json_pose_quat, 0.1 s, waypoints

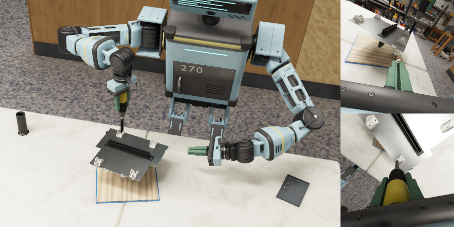R 373 -288 269, 0 0 -100, 81 -58 0, 35. L 429 3 141, -4 -97 -23, -98 -1 18, 3. Base. Camera 1718 47 1291, -79 -8 -60, -16 98 7
{"right": {"position": [0.373, -0.288, 0.269], "rotation": [0.000, -0.889, -0.459, 0.000], "gripper": 0.035}, "left": {"position": [0.429, 0.003, 0.141], "rotation": [0.484, 0.594, -0.513, 0.387], "gripper": 0.003}, "base": [0.000, 0.000, 0.000]}

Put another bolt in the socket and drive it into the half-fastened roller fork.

{"right": {"position": [0.372, -0.279, 0.297], "rotation": [0.001, -0.889, -0.459, 0.000], "gripper": 0.025}, "left": {"position": [0.429, 0.004, 0.142], "rotation": [0.483, 0.595, -0.513, 0.387], "gripper": 0.000}}
